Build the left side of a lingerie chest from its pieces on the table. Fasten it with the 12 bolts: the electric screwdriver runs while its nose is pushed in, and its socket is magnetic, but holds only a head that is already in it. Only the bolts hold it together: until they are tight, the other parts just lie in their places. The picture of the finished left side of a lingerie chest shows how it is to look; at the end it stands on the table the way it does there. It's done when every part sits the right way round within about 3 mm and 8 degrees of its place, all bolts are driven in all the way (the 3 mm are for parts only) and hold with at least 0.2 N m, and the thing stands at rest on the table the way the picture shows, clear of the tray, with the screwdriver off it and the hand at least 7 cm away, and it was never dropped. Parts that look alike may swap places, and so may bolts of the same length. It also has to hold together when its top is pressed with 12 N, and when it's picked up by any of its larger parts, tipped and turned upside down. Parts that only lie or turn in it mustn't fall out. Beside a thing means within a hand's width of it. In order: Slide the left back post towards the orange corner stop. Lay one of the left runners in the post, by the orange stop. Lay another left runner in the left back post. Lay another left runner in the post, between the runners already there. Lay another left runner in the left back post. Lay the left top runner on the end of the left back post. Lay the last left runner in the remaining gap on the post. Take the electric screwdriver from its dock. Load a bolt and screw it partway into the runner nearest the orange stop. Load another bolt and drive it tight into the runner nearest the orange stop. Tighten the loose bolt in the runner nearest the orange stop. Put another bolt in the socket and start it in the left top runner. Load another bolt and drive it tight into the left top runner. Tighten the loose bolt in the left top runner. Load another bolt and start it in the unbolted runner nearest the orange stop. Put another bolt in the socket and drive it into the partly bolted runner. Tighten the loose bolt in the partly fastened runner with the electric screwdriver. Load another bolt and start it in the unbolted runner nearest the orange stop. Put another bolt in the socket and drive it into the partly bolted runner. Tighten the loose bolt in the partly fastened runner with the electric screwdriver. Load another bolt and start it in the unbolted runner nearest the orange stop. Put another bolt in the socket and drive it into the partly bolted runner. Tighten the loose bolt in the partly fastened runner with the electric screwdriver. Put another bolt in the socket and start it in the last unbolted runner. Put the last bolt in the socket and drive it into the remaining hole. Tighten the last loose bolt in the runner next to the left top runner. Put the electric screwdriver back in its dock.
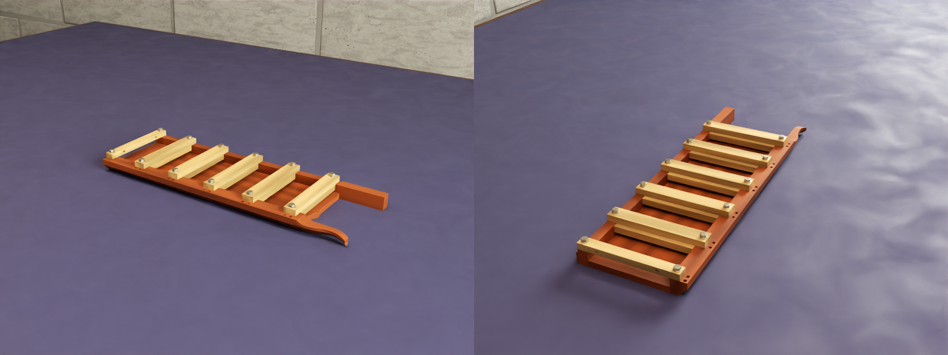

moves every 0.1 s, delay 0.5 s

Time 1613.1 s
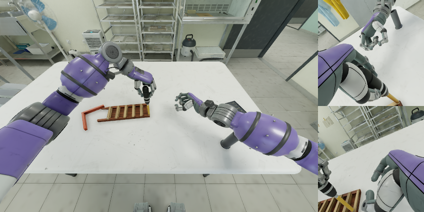C550 R519601339413548513515500599011t517528606i518566608m507543574r490540566e609569255 L485590345504600498401504489022t515475625i524438625m506439626r490457556e420564288 E500550

hold
hold
hold
Lt502478494
hold
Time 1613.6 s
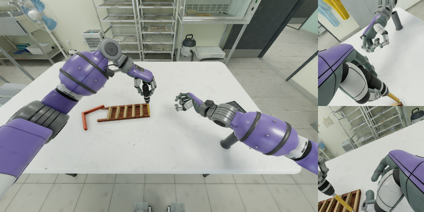C550 R519601339413548513515500599011t517528606i518566608m507543574r490540566e609569255 L485588345504600498401504489022t515476625i524438625m506439626r490457556e420563289 E500550

hold
hold
hold
hold
hold
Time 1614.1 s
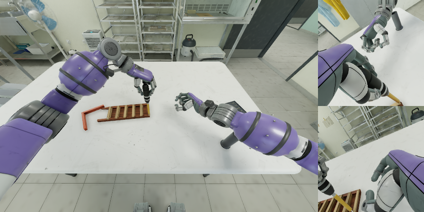C550 R519601339413548513515500599011t517528606i518566608m507543574r490540566e609569255 L485588345504600498401504489022t515475624i524437625m505439626r490457556e420563289 E500550

hold
Lt501478494
hold
hold
hold
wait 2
